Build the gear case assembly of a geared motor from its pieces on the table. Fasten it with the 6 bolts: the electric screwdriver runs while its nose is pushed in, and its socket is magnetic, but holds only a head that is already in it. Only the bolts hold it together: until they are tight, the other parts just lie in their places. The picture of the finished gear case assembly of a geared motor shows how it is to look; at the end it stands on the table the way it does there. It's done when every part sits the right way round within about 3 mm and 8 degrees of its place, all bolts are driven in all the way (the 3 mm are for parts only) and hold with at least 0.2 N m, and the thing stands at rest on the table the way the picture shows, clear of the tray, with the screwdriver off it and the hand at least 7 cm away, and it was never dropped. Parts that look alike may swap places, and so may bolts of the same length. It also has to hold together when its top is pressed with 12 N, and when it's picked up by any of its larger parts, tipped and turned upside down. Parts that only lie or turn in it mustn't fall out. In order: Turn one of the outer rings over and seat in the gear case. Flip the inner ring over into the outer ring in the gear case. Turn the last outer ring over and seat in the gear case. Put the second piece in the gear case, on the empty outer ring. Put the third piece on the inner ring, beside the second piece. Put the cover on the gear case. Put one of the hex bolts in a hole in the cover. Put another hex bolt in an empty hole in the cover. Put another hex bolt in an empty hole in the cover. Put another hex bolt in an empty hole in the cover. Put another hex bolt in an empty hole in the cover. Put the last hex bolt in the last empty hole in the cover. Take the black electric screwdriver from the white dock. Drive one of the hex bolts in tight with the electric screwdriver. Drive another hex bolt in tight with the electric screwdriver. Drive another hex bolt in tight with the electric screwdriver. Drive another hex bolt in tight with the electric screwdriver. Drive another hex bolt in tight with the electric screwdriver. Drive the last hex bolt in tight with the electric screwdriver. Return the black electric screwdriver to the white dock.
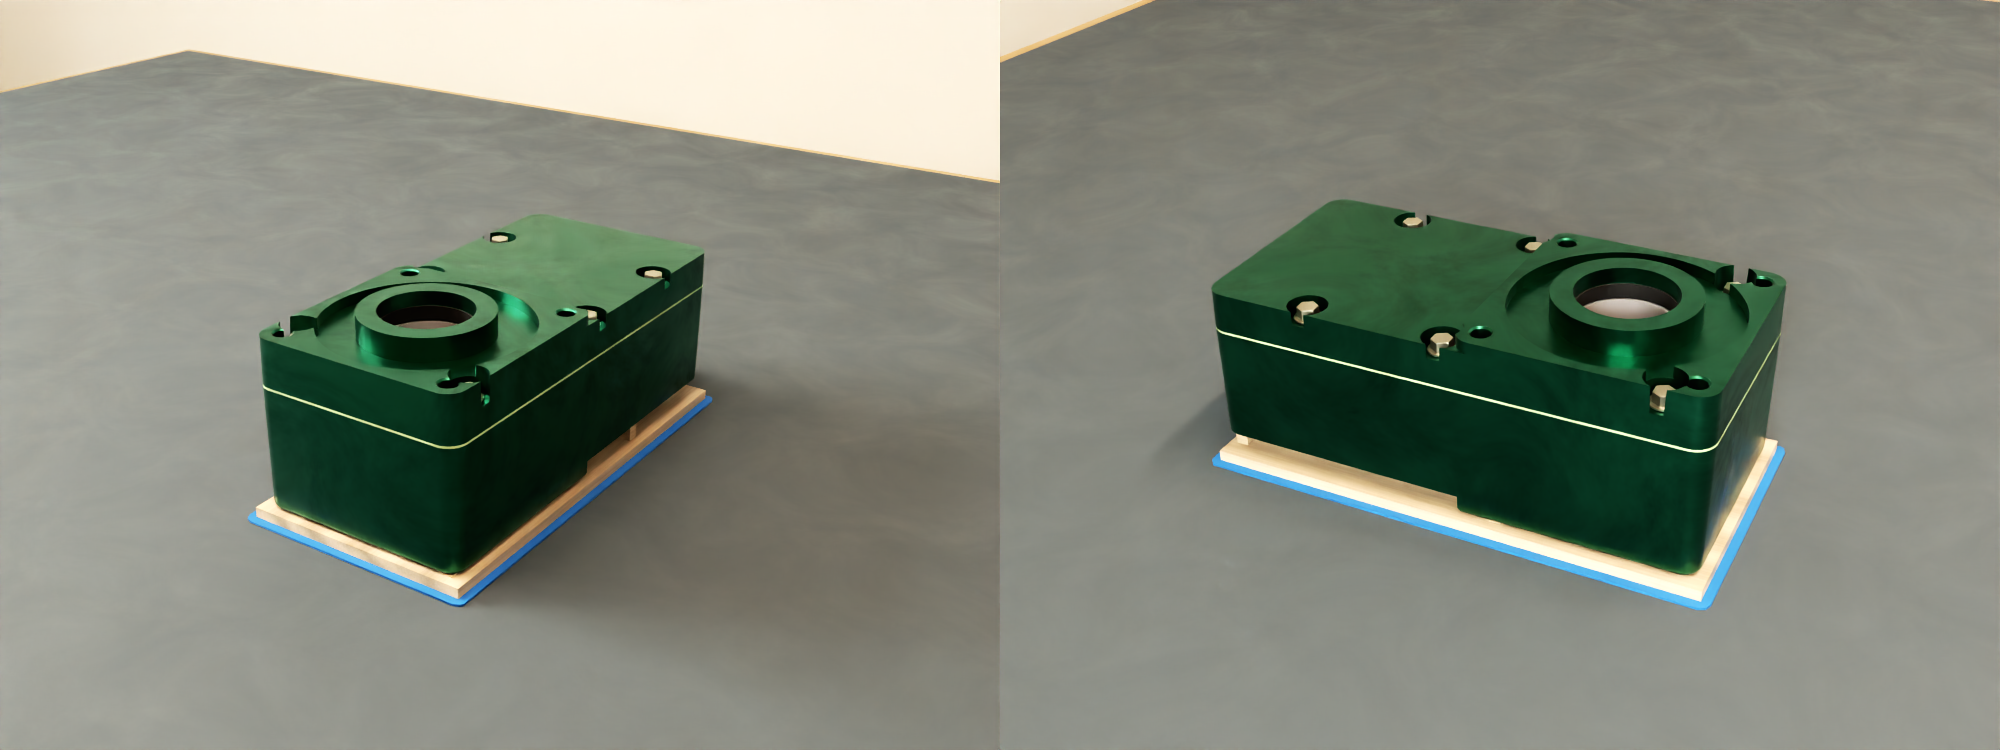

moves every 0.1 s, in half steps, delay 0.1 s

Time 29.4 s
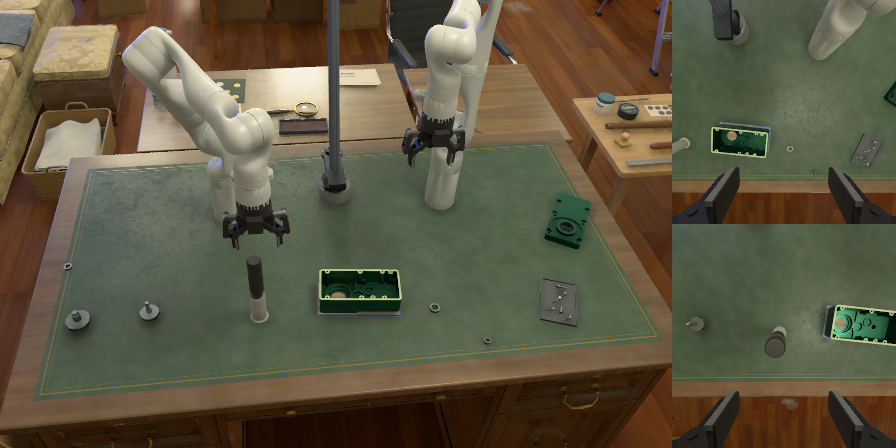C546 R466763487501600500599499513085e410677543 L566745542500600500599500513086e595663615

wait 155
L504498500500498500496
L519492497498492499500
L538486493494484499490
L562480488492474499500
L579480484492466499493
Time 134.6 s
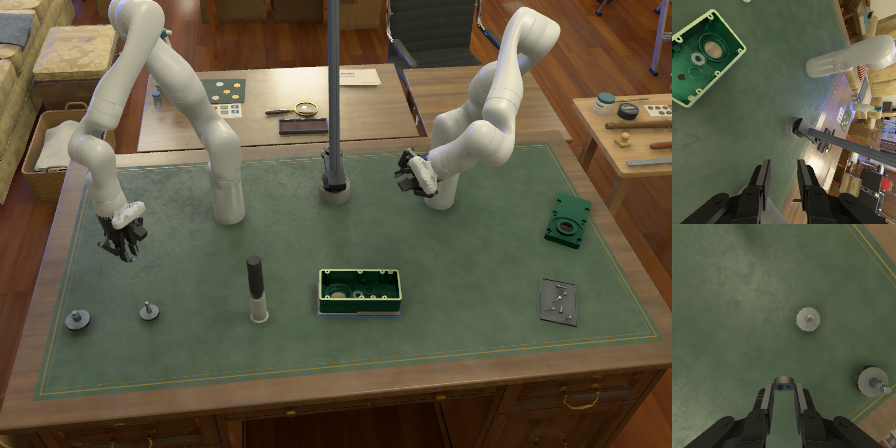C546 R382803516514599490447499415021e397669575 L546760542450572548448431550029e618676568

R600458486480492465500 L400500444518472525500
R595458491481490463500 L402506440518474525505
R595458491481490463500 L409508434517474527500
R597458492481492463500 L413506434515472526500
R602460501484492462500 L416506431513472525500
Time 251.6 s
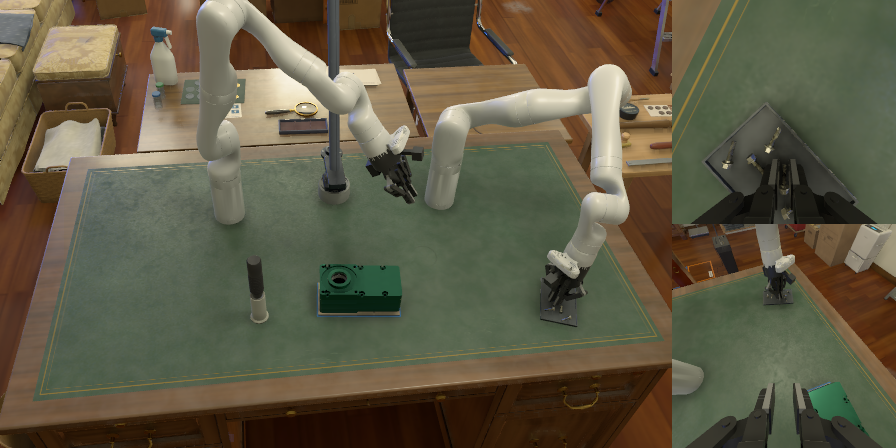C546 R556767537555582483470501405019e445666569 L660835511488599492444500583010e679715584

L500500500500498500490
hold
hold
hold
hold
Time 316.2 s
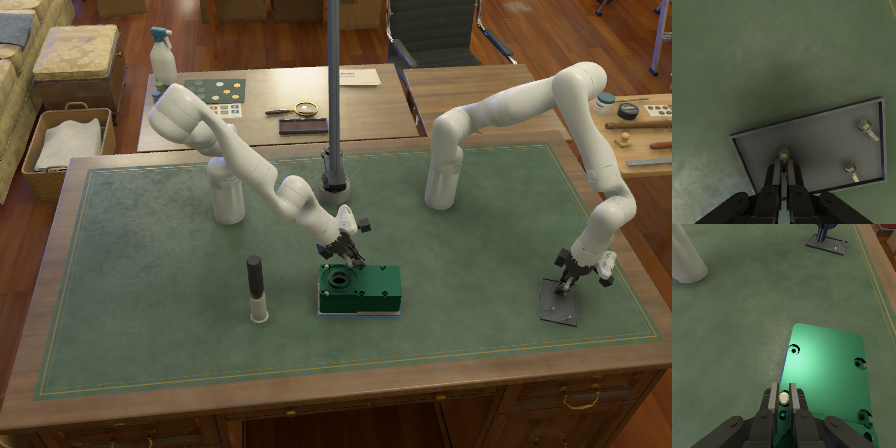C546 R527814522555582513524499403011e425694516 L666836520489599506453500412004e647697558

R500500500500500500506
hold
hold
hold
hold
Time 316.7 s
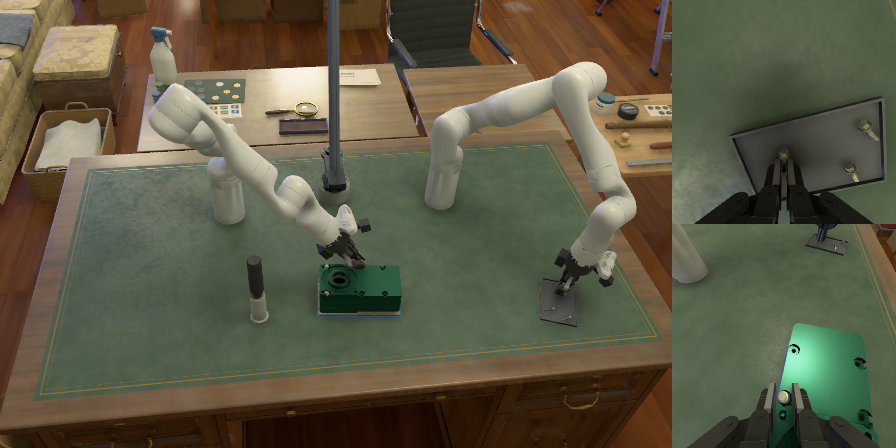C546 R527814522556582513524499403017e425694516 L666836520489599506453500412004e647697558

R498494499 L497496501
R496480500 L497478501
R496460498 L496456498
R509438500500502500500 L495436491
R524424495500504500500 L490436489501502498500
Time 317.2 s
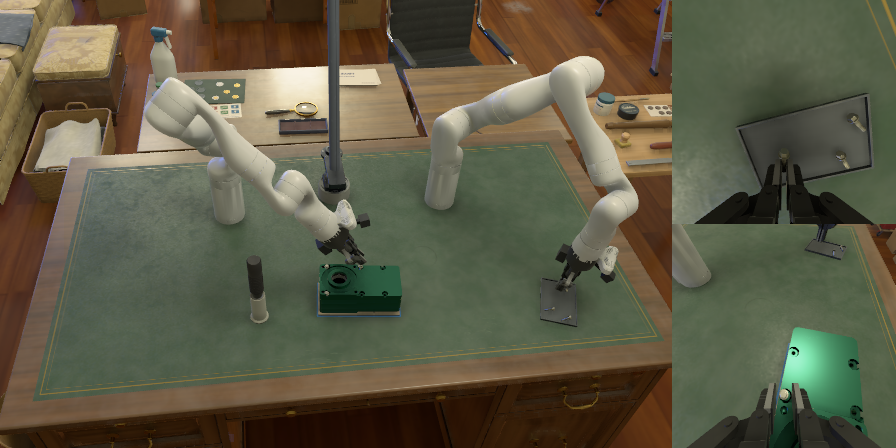C546 R526808522556582513523499403017e423692518 L665830519489599506453500412004e645694559

R544422493500506500500 L489448484498510495500
R559424489500506500500 L486460481495518491500
R565424487500506500500 L478458475492528488500
R560424482500506500500 L469448465488532486500
R557422485501506498500 L469442461488534486500
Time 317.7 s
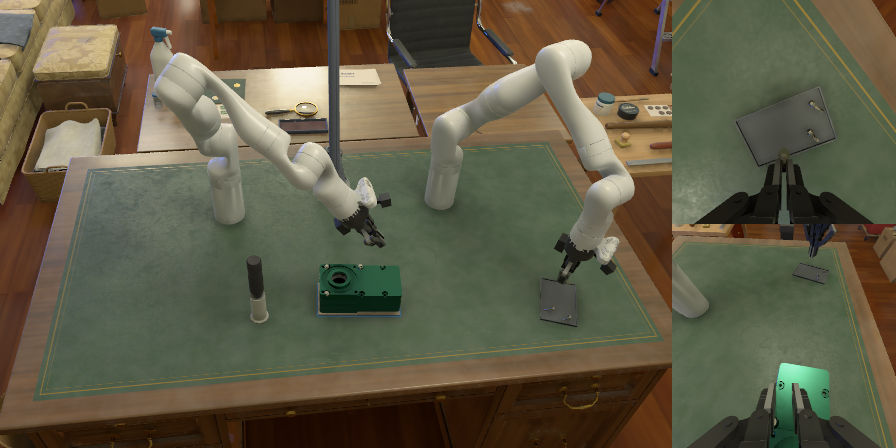C546 R540786519556582509517499402017e429683530 L660815513498600501437500422004e634684565

R554422486500506500500 L470440459487534486500
R552420485500506500500 L467438460487536486500
R549430487 L468438464484536487500
R546456489500504500500 L468440464483536488500
R541484496 L468438462482534490500
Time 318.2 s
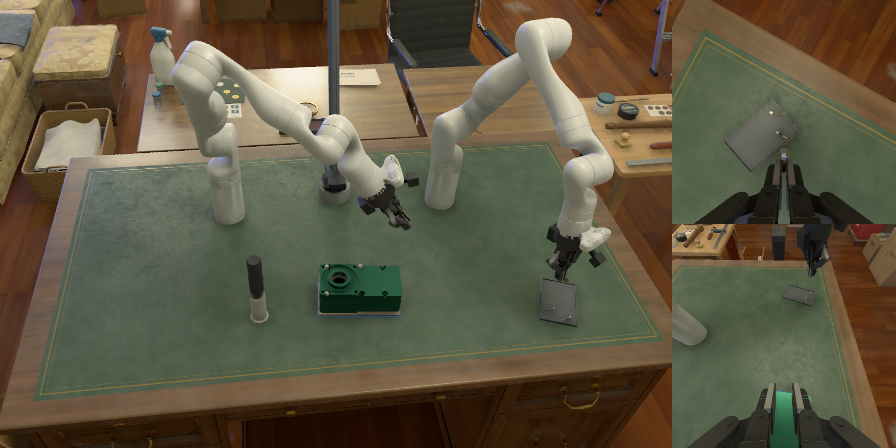C546 R554768515557582507513499401017e437680534 L652799503508599487416500446004e623675574

R531502498 L465436461482534490500e481478544
R519508497 L462432462482534492500
L462430462481534494500
L465432461480534496500
L464436458480536496500
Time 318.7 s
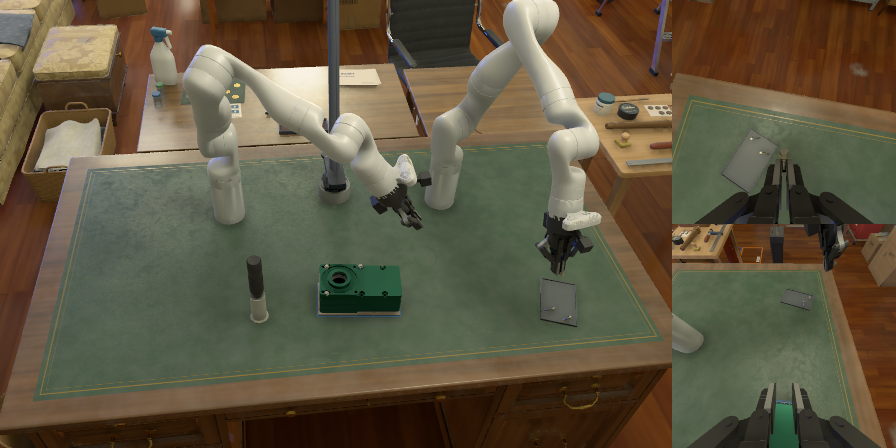C546 R558768515557582507513499401017e442681533 L642781493509595468403500475004e618670585

R500500500 L465440461481536498500
L464444467481536498500
L466448472480534500500
L463454475480534502500
L464458478479534504500
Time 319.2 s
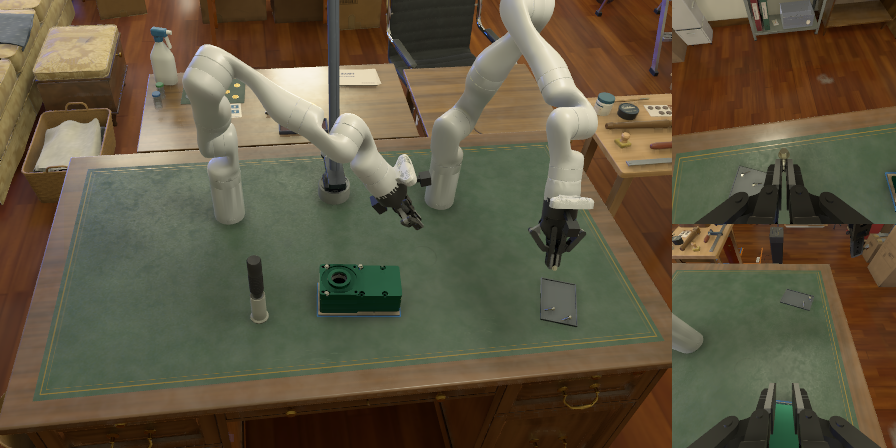C546 R558768515557582507513499401017e441681533 L633767484498587452400501506004e618668594

L461466483481536505500e541506531
L462474488480536506500
L461480494482536507500
L461484500481534509500
L456488507483534510500
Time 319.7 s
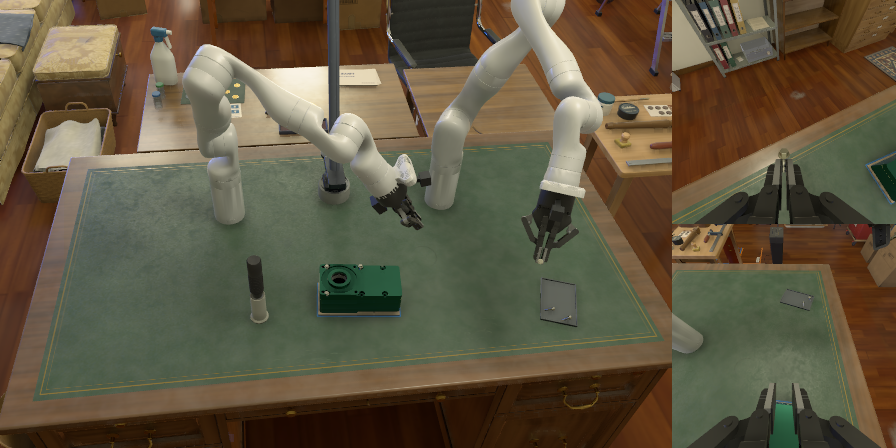C546 R558768515557582507513499401017e441681533 L622760481477578441407501537004e628670601

L451494513482534512500e577530524
L447500521484536513500
L451510529484536513500
L449516532485536515500
L449522537485536515500
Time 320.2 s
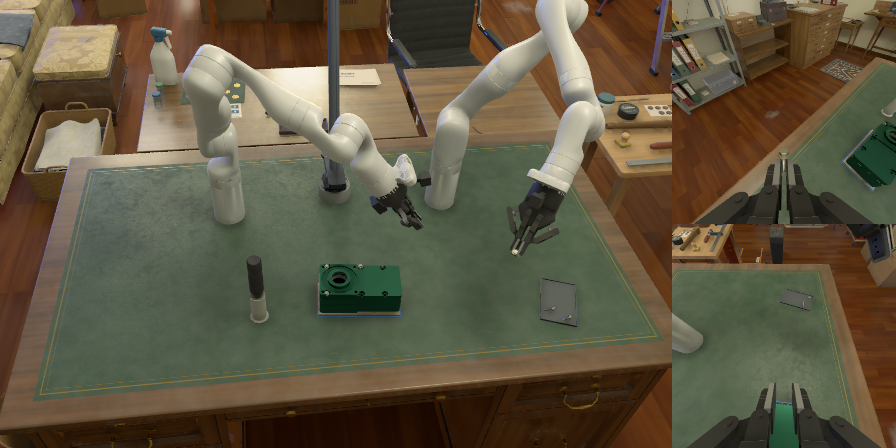C546 R558768515557582507513499401017e441681533 L609760487452565442423501564004e648679607

L449528541487536516500
L449532548487536516500
L447536551488536519500
L446538555489536519500
L446540555492536518500
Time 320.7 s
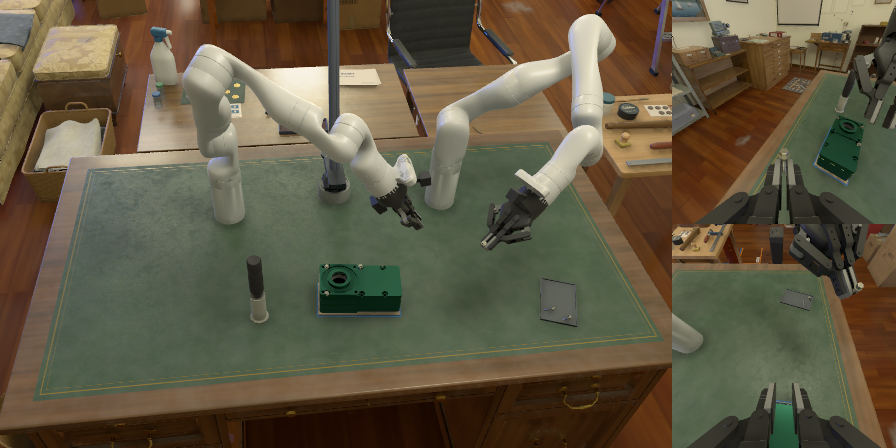C546 R558768515557582507513499401017e441681533 L595769499427550454447500585004e673700607

L445536551492536518500
L448536549492536518500
L454534546494534519500
L462528538497534518500
L465522531497532516500
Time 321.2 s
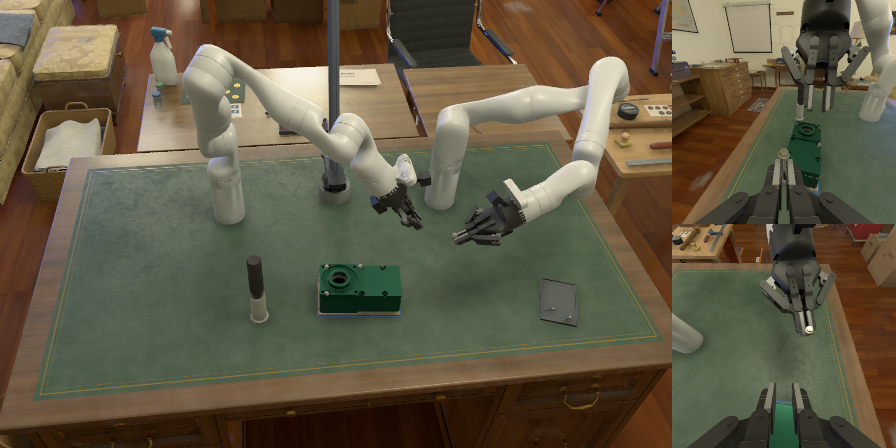C546 R558768515557582507513499401017e441681533 L583777511410535475473500596004e685720600

L462518523500522511500
L455516518499512506500
L447514512
L447512507
L455506502
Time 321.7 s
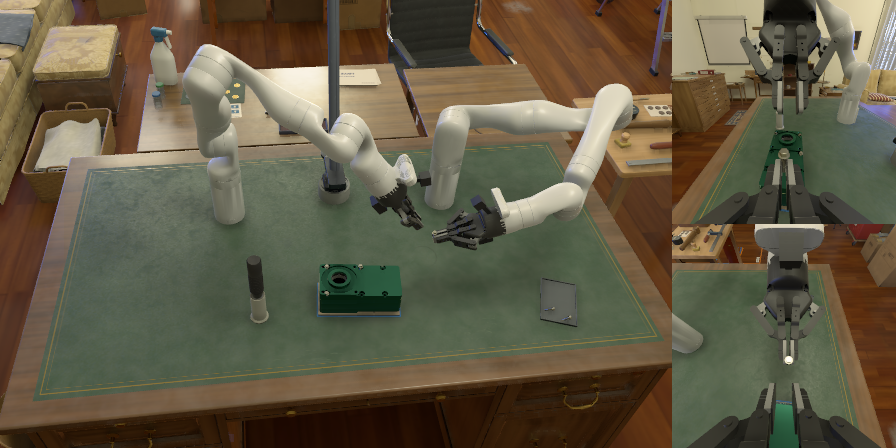C546 R558768515557582507513499401017e441681533 L570782516405528488487500599004e689733587

L473502497
L488500497
hold
hold
hold
hold
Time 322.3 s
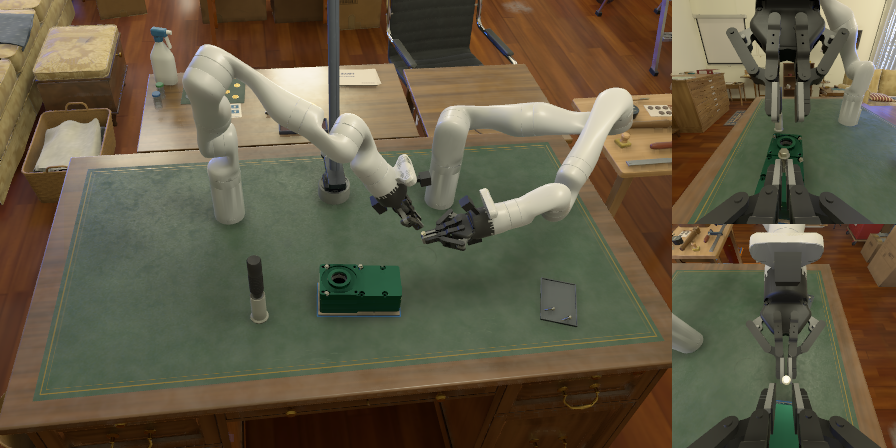C546 R558768515557582507513499401017e441681533 L567782515405529487487500599004e688733584

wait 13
R502502501
R508508501
R515516500
R518518499
R517518496
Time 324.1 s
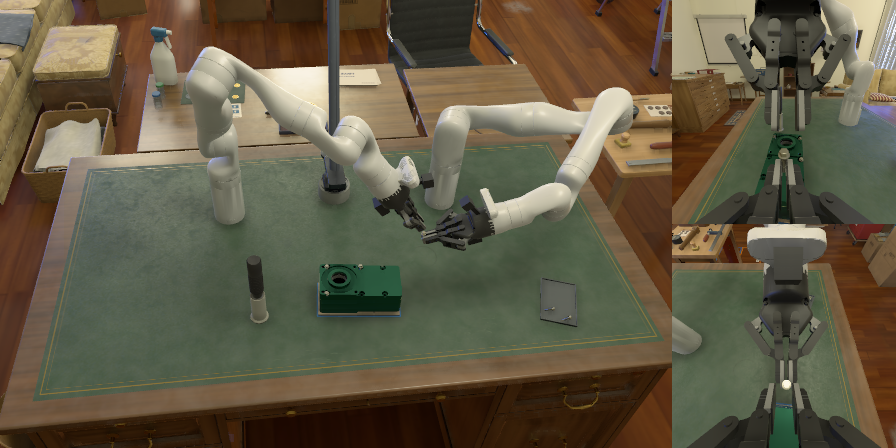C546 R561771515557582507513499401017e444682532 L567782515405529487487500599004e688733584

R513514499
R509512500
R506512501
R506514502
R504508502
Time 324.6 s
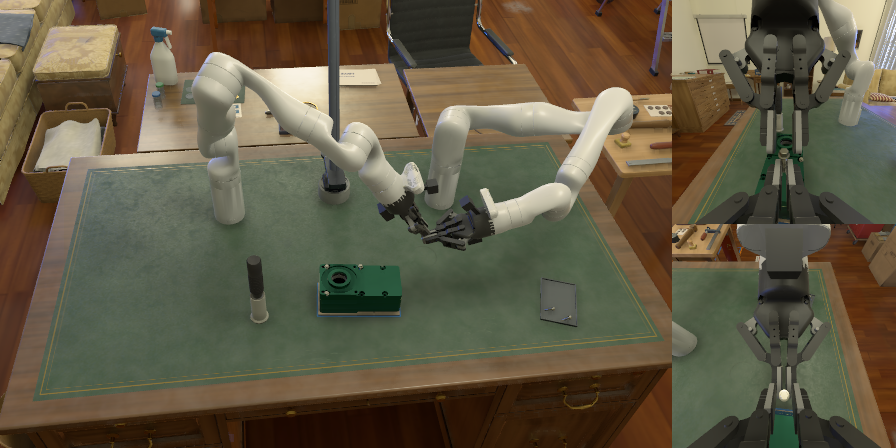C546 R563775515557582507513499401017e447684530 L567782515405529487487500599004e688733585

hold
R500498500500500500483
hold
hold
hold
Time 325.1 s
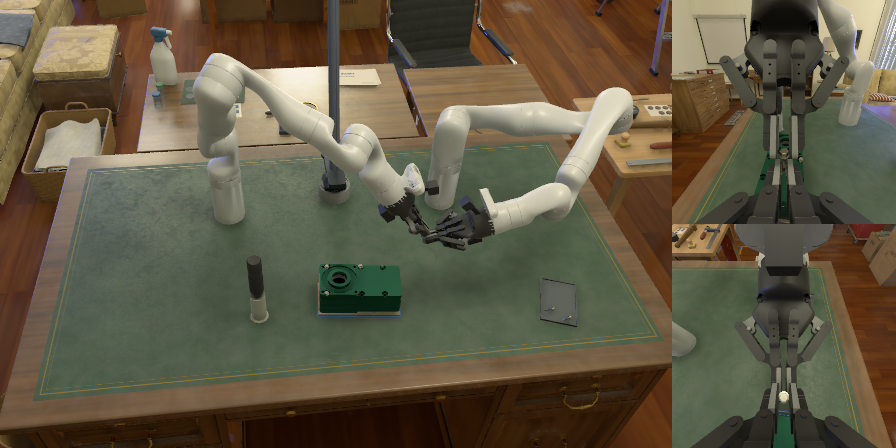C546 R563775515557582507513499401010e447684530 L567782516405529487487500599004e688733585

hold
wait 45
L501500498500500500504
hold
R494496499 L507500499
R482486497 L523504503
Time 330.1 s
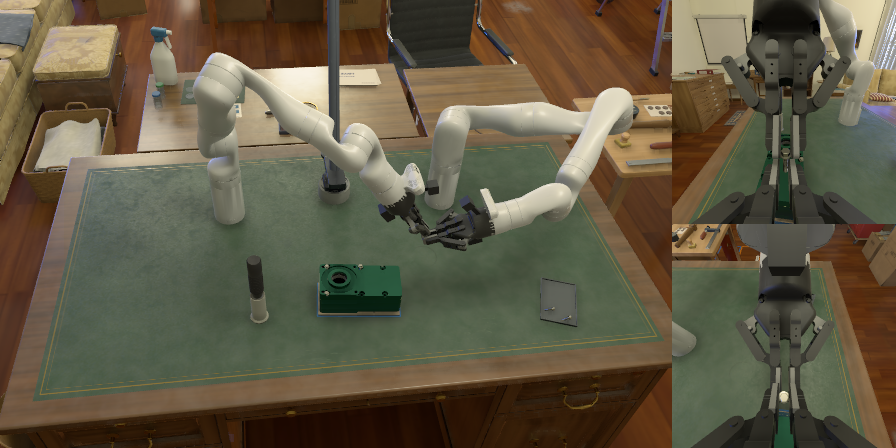C546 R563775516557582507513499401010e447684530 L567782515405529488487500599010e688733585

R464490489501504498500 L541508505
R445512481500512500500 L556514507
R432540475500518500500 L562518503502500494500
R429554472500520500500 L557520499502500486500
R423564467500522500500 L560524493501502477500
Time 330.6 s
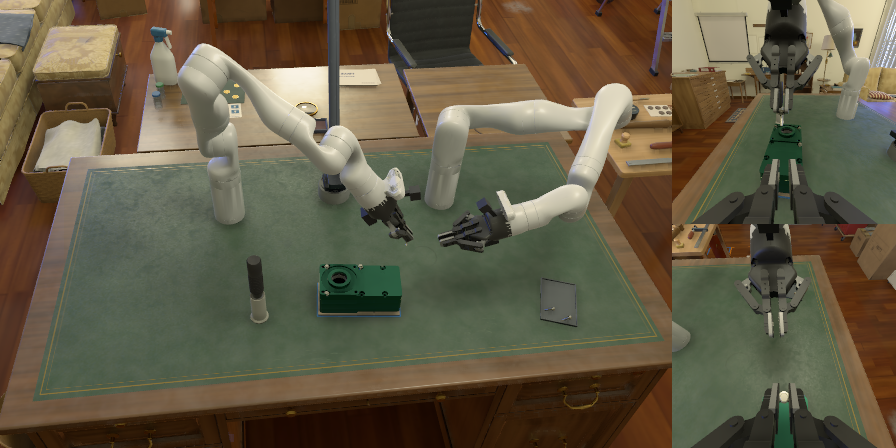C546 R549780510557582500502499400010e437680533 L581786516406533487486500599010e690732592

R420566463500522500500 L572534490504502471500
R420566463500524500500 L586538487505502467500
R424566469500524500500 L590538484504502465500
R435564474500522500500 L591538485504502465500
R457560479 L591542485505502463500
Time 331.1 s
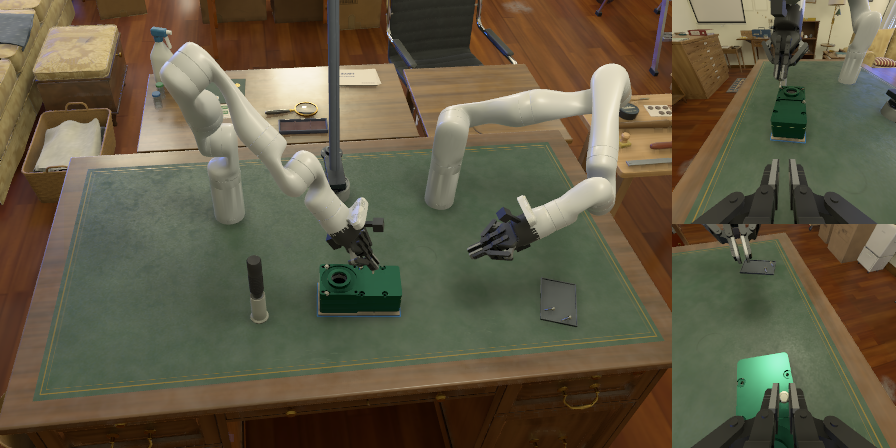C546 R530797502557582489481500402010e429680533 L602795513419557489487500599010e683718593

R476554485 L593544486505502463500
R490542493 L593542486504502465500
R498526499 L596542485504502465500
R501512503 L596542485504502465500
L597542483504502465500
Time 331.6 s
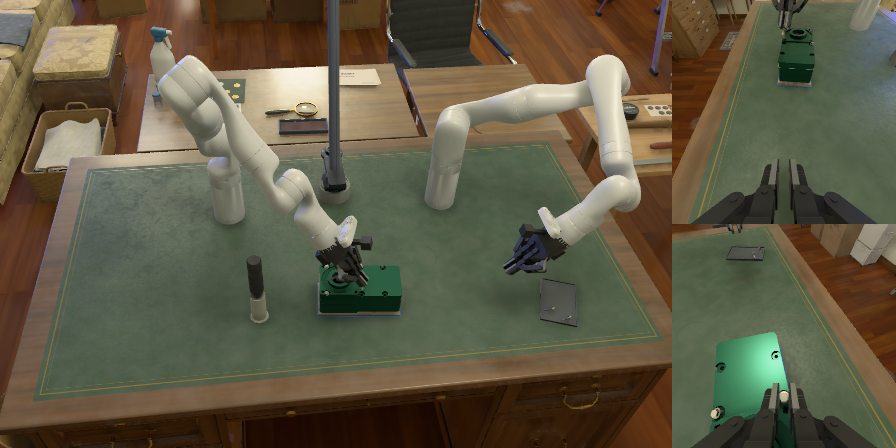C546 R527806500556582488480499402010e430684527 L627806510440579493488500599010e677711587

R500500500 L597542483504500465500
L589538482502500464500
L582532481504502467500
L571526483502502470500
L555526489503500473500
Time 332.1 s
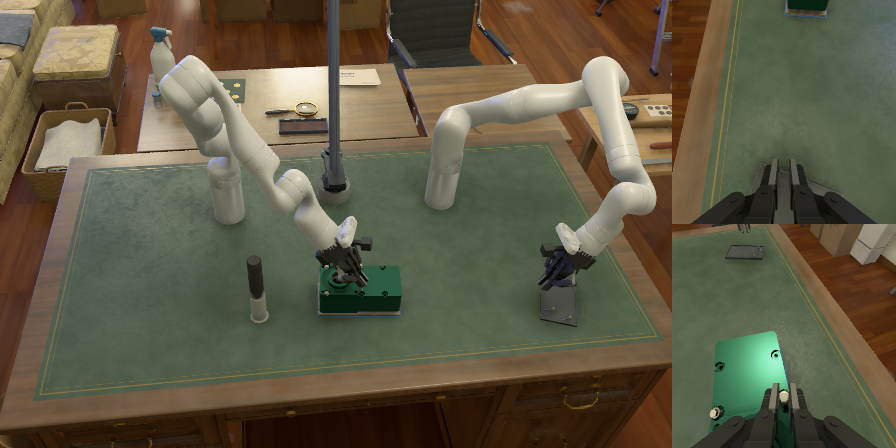C546 R527806500556582488480499402010e431684527 L650815506464593496489500599010e672708580

L539532495502500479500
L528540495
L521546496500500496500
L511538496
L502520496
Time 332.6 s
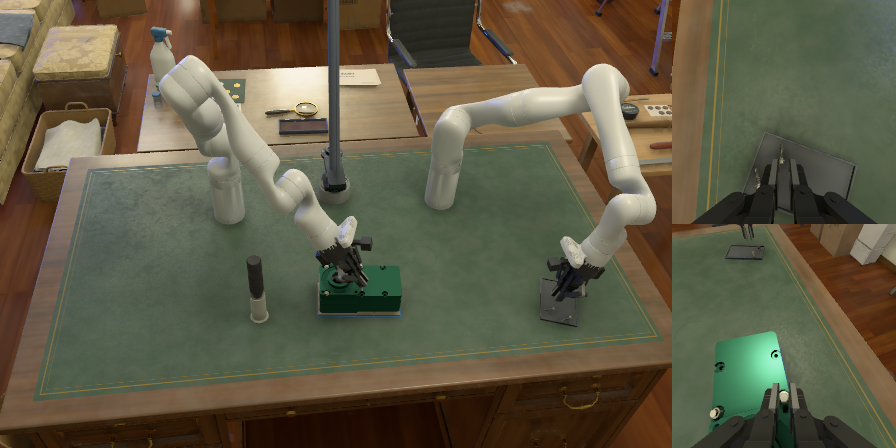C546 R527806500556582488480499402010e431684527 L657825505473596497489500599010e673710576

L500510500
L500502500
hold
hold
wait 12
R500508500 L494510499500500504500
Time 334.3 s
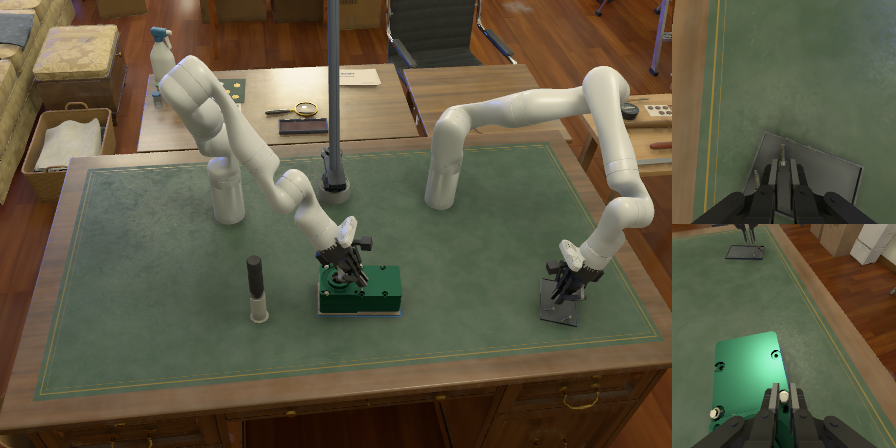C546 R527806500556582488480499402010e431684527 L658826505473596497489500599010e673711575

R500518500 L487520499499502508500
R500522500 L483528499498502510500
R501516498 L485526495499500508500
R500514500 L489524495499500506500
R500512500 L495520496
